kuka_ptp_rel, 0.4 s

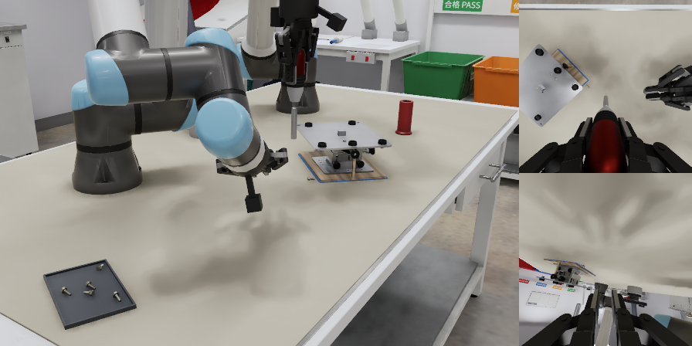R joints -35 16 119 81 61 5, 430 -373 92, -32 79 -52, -86 -48 -20, 17. L joints 50 35 56 91 90 51, 426 -232 256, -2 2 -100, 1 -100 -2, 38. Camera 962 -1166 433, -52 78 -34, 83 56 0

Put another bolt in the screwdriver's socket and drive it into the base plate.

R: PTP_REL {A1 -8.97, A2 -6.62, A3 2.55, A4 8.82, A5 9.07, A6 -12.91}
R: GRIP(13.2)
L: GRIP(28.0)
